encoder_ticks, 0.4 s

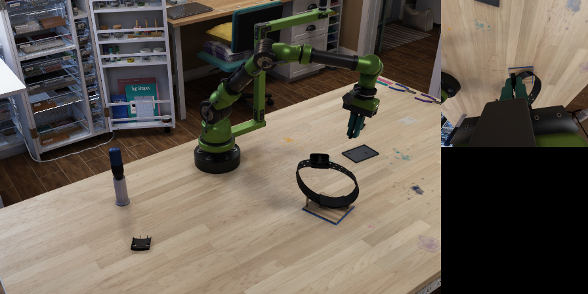R joints -14 36 37 70 -59 107 -94, 394 259 972, -3 -16 -99, 94 32 -8, 10. Camera 1307 -844 1757, -72 47 -52, 56 83 -3
1884,2457,2463,2845,1372,3265,976,10

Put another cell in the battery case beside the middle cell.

2014,2429,2476,2849,1343,3329,673,8
